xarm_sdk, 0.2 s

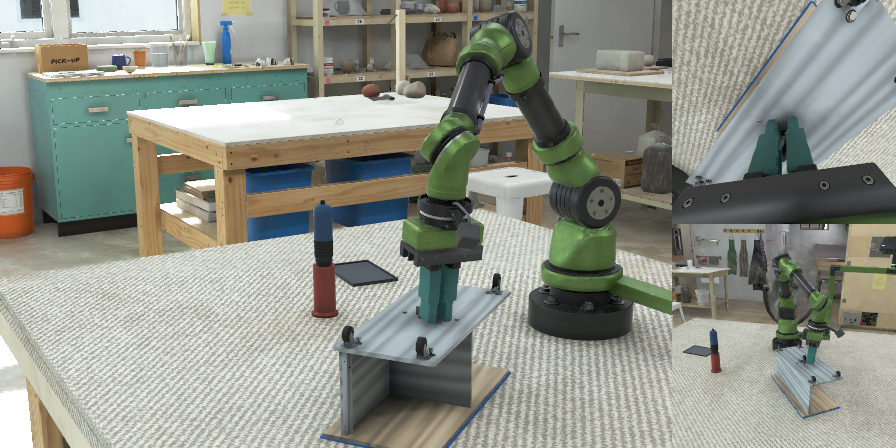R 403 161 140, 2 -10 -100, 100 -9 3, 12. Camera 1087 1149 540, -46 -85 -23, -88 48 -2
arm.set_servo_cartesian([402.9, 160.9, 139.6, 178.2, 5.4, 84.6])
arm.set_gripper_position(110)

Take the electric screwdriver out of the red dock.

arm.set_servo_cartesian([402.8, 160.9, 142.6, 178.2, 5.3, 84.6])
arm.set_gripper_position(191)
